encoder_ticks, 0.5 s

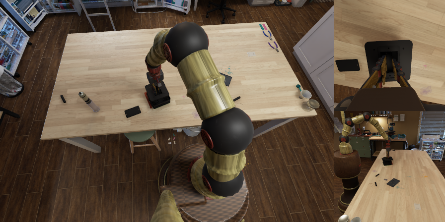R joints -20 27 36 82 0 35 3, 596 204 101, 0 -1 -100, 30 -96 1, 17. Torso joints 257. Base. Camera 39 189 965, 41 -4 -91, -9 -100 0
1822,2355,2452,2977,2045,2451,2083,17,257,0,0,2048

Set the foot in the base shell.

1825,2364,2456,2975,2044,2442,2062,10,257,0,0,2048
